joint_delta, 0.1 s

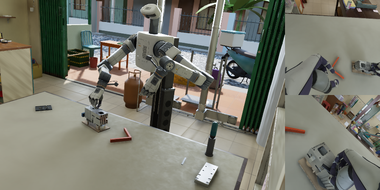R joints 52 1 -75 77 27 -62 39, 545 164 112, 2 1 -100, 81 59 2, 0, tips 18 42 104, 20 54 106, 6 45 63, -10 42 56, -21 41 51. L joints -37 62 55 119 86 -83 65, 385 444 311, 7 -69 -72, -68 -56 47, 9, tips 15 -29 125, 15 -64 125, 6 -43 74, -10 -40 66, -21 -39 60. Torso joints 761. Base. Camera 1108 1595 778, -50 -80 -34, -86 51 9

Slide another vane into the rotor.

R512510519522534485487501t500500500i500498499m500500500r500500500l500499501 L512489476533479549461500t500500500i500500500m500500500r500500500l500500500 B500500500
